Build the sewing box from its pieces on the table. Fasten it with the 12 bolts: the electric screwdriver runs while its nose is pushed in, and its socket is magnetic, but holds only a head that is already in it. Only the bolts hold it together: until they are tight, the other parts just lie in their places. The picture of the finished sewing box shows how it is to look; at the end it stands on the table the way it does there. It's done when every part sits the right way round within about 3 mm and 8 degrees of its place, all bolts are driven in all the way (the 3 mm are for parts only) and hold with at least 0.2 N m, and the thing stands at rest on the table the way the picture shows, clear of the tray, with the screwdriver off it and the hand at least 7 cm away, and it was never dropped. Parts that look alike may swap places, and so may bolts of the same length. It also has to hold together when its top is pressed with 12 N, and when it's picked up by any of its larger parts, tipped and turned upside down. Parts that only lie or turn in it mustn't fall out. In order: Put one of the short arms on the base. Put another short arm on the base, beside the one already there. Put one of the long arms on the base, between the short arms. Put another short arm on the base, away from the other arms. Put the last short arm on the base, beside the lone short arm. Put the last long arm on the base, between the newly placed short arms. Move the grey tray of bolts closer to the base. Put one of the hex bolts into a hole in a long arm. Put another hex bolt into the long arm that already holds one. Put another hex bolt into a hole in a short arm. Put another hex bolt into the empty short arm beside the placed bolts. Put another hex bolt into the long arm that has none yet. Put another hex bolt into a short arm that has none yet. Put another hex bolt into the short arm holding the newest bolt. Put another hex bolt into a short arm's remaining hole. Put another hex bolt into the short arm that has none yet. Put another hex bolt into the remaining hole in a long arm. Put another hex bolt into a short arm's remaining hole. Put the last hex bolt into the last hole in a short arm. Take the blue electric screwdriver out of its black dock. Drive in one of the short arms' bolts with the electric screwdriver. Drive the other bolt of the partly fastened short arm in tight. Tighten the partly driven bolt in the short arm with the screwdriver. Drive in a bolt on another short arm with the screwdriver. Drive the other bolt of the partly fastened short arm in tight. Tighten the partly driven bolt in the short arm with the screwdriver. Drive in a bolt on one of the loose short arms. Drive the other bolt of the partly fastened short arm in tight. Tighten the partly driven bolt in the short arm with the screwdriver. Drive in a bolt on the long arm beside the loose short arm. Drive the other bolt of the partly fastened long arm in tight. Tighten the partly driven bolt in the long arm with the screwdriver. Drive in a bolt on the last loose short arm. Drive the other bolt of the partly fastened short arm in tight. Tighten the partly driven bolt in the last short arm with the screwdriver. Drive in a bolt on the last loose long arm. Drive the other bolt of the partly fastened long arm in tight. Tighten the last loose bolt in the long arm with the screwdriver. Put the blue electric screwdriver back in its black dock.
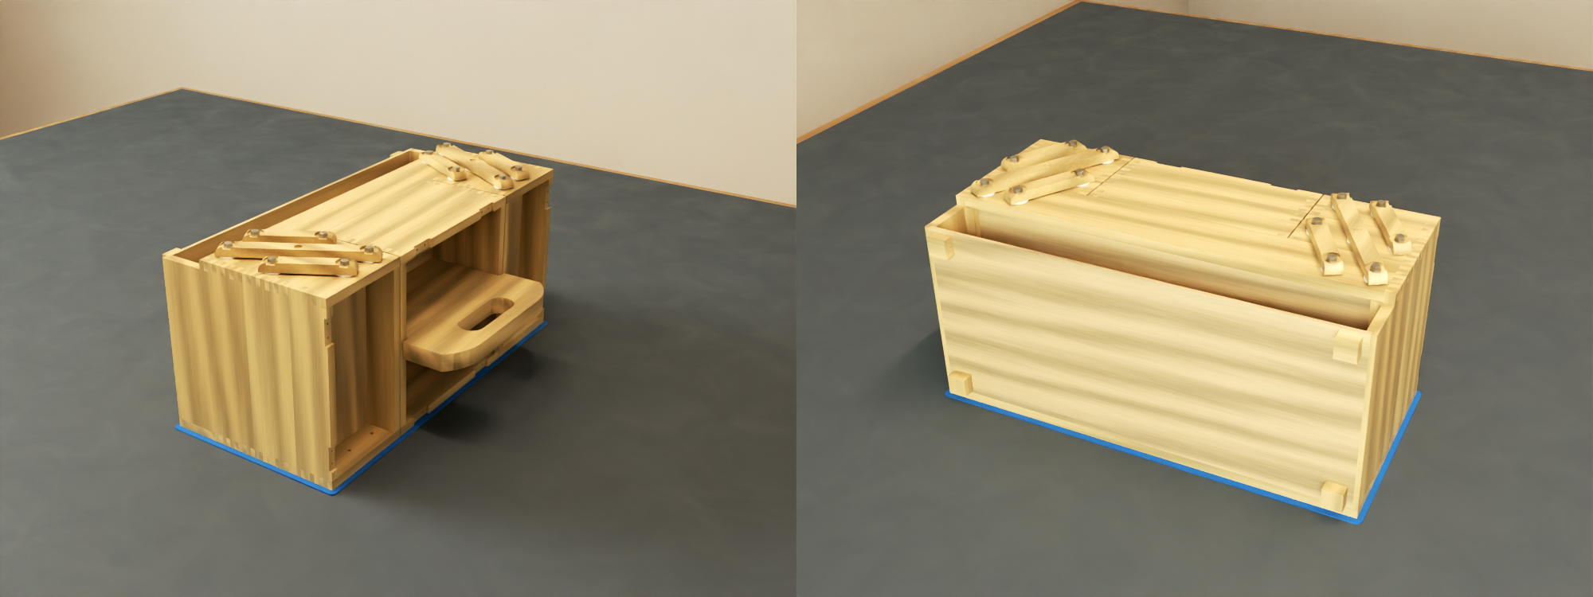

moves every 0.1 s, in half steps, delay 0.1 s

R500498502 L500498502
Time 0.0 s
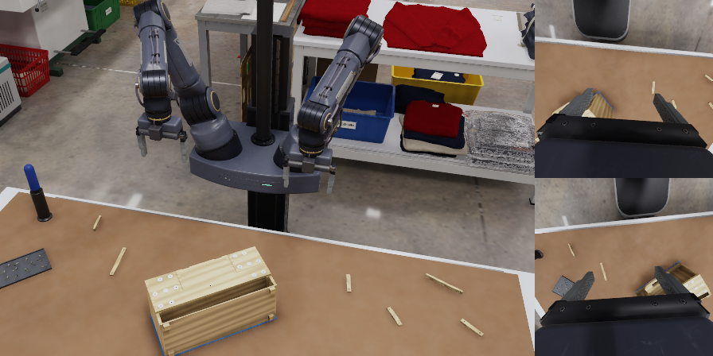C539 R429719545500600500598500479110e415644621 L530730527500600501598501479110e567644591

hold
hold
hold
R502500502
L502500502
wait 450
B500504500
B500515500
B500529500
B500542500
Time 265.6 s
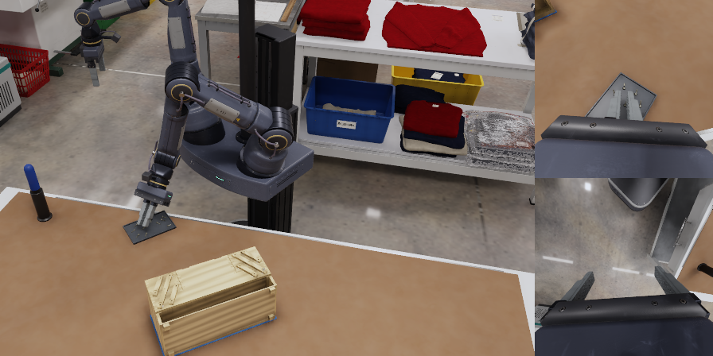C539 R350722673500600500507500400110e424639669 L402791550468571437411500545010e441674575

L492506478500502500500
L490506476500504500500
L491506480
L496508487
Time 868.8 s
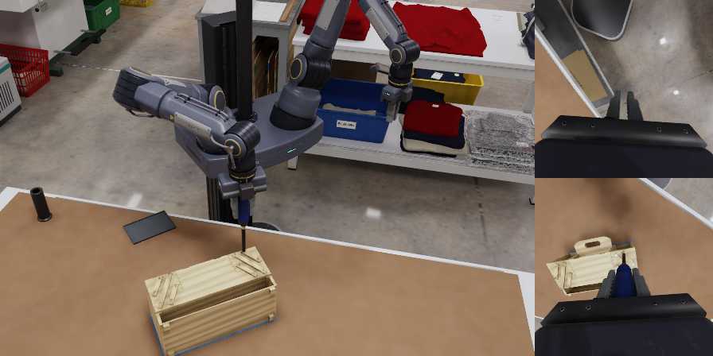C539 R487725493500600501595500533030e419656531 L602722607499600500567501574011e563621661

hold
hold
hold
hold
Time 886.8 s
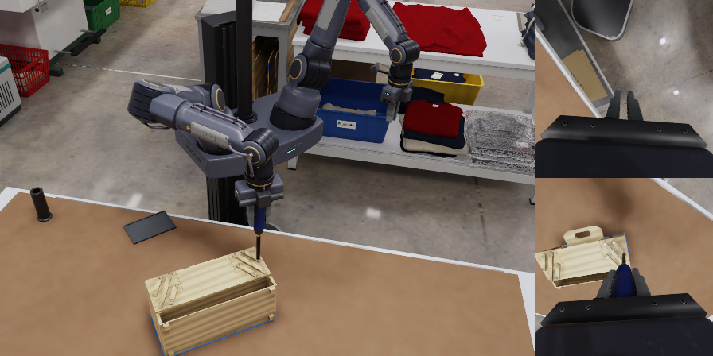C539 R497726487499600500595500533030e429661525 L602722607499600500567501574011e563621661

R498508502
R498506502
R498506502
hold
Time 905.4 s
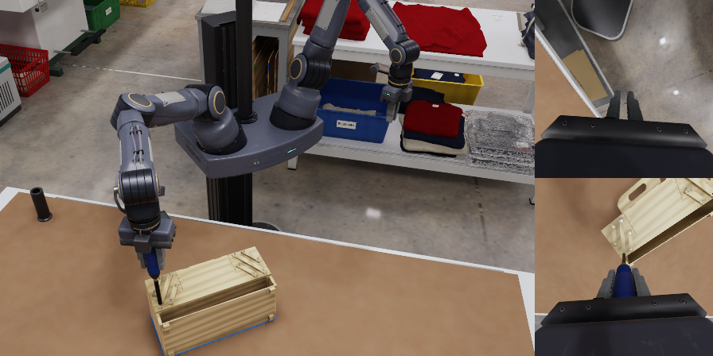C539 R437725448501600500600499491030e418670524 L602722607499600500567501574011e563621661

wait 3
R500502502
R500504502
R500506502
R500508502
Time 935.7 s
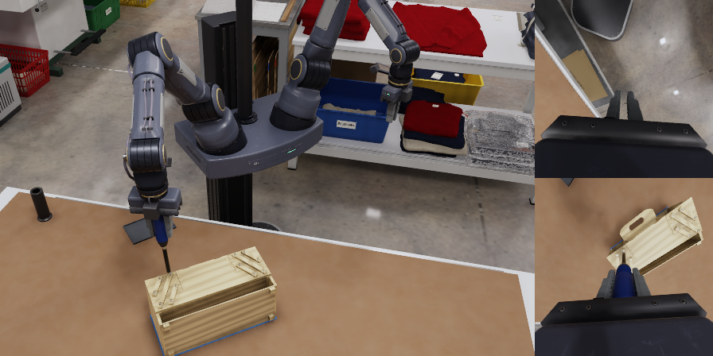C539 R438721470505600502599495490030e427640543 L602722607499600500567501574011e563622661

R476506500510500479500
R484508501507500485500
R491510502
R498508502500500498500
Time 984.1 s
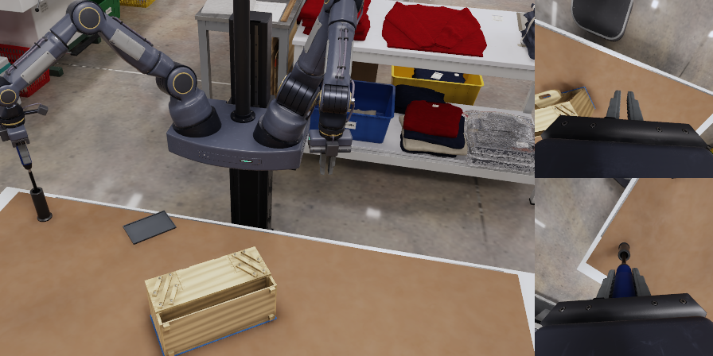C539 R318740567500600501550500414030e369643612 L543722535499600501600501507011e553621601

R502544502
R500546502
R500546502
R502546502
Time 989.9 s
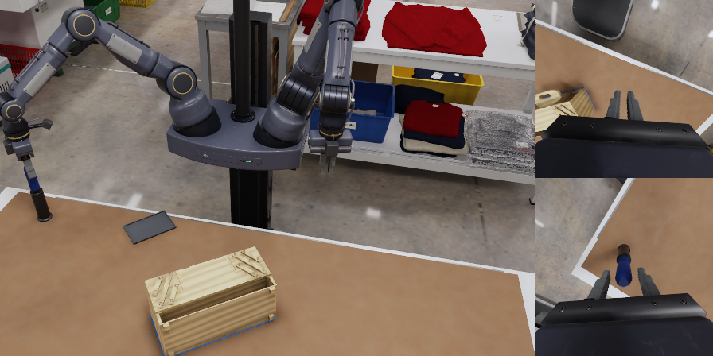C539 R318746567500600500550500414050e367644611 L543722536499600501600501507011e553621601

R500456500
R502474500
R502488502
hold
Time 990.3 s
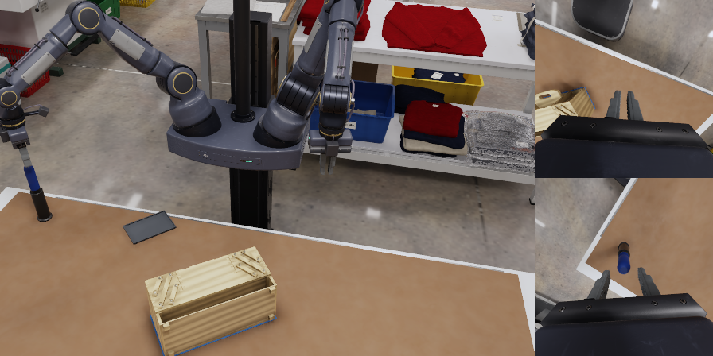C539 R318738567500600501550500414050e369642613 L543722535499600501600501507011e553621601

hold
hold
hold
hold
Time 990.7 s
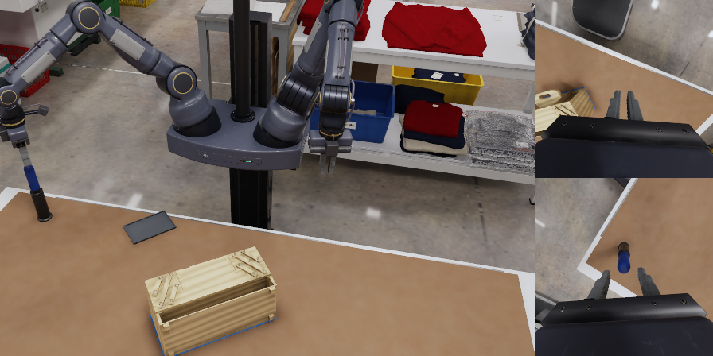C539 R318738567500600501550500414050e369642613 L543722535499600501600501507011e553621601

hold
hold
hold
hold
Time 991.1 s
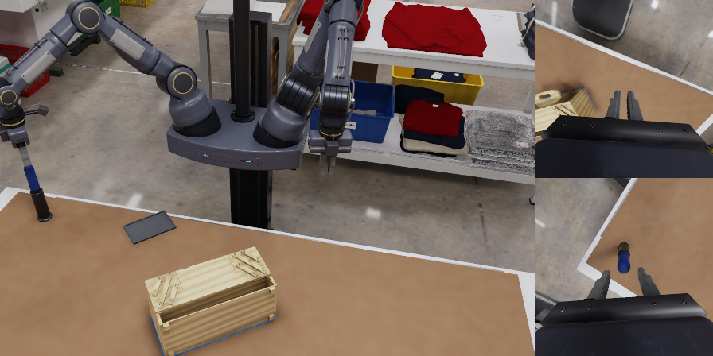C539 R318738567500600501550500414050e369642613 L543722535499600501600501507011e553621601

done
